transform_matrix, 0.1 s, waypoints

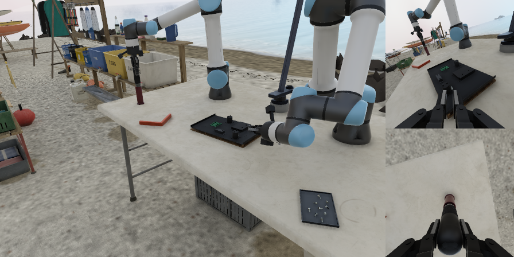R 499 -694 214, 0 0 -100, -26 -97 0, 36. L 448 201 97, -24 -93 -28, -91 31 -27, 11. Camera 1263 898 590, -54 -73 -41, -79 61 -6
right matrix: 0.966 -0.259 0.001 0.499 -0.259 -0.966 -0.001 -0.694 0.002 0.001 -1.000 0.214; gripper: 0.036
left matrix: -0.339 -0.910 -0.238 0.448 -0.194 0.315 -0.929 0.201 0.920 -0.269 -0.284 0.097; gripper: 0.011

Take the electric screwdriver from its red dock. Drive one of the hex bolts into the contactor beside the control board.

right matrix: 0.966 -0.259 0.001 0.499 -0.259 -0.966 -0.002 -0.694 0.001 0.001 -1.000 0.214; gripper: 0.021
left matrix: -0.550 -0.811 -0.198 0.442 -0.309 0.418 -0.854 0.186 0.776 -0.409 -0.481 0.102
